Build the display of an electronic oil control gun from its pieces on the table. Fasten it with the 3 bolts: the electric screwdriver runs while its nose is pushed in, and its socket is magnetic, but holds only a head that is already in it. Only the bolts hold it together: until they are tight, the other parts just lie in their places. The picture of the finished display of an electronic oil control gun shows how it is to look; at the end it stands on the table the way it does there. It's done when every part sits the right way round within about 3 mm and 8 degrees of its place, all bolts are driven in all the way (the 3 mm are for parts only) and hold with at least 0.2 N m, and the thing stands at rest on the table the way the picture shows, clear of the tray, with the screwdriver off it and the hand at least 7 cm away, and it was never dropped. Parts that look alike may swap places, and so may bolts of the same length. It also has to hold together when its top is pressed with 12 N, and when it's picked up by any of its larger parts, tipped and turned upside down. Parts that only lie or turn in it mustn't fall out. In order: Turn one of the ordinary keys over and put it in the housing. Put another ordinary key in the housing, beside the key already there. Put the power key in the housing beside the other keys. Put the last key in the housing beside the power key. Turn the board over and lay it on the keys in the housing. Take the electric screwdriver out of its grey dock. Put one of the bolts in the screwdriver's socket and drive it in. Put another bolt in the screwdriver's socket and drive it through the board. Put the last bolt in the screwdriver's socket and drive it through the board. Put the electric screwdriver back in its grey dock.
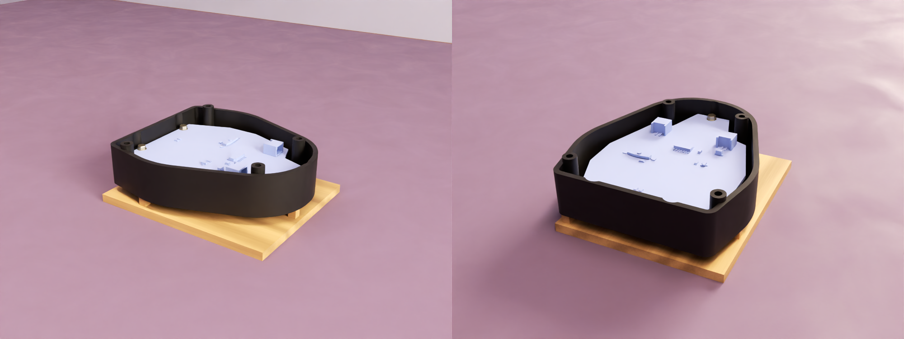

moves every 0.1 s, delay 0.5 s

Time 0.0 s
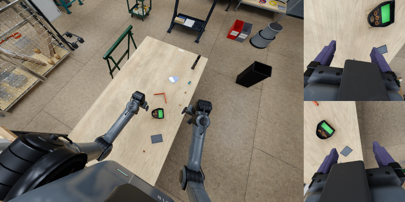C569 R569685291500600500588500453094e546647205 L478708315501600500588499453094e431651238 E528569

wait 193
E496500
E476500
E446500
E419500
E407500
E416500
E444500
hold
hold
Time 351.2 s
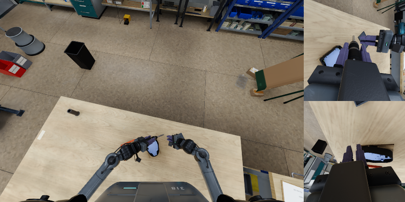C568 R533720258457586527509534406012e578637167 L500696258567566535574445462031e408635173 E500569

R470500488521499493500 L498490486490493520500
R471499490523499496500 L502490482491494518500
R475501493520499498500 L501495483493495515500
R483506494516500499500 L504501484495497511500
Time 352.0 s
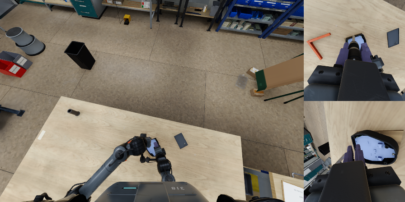C568 R506720247482578560524562426009e566631156 L491686255511598516599491490031e416644190 E500569

R500503500
R500501500
hold
hold
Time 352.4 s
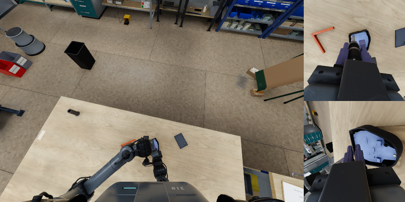C568 R502725246482570569525571435009e562632157 L492689252502599513600499493031e418646195 E500569

hold
hold
hold
hold
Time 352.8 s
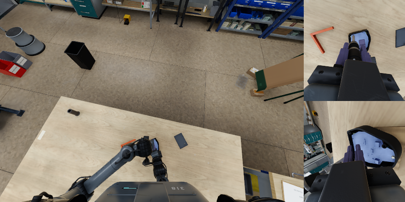C568 R502726246482570569525571435009e561633158 L492690251502599512600499493031e417646196 E500569

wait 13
L500500500
R500502500 L500501500
R500503500 L500502500
R500505501 L500503499
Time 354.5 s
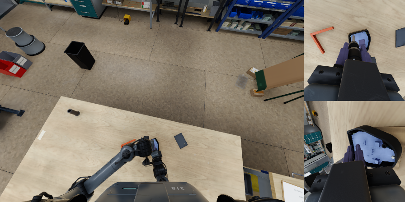C568 R503726246482570569525571434009e561633158 L492690251502599512600499493031e417646196 E500569

R500506501500500501500 L500505499499500500500
R500507500 L499506500
R500506500 L500505500
R499505500 L500503500
R500503500 L500501500
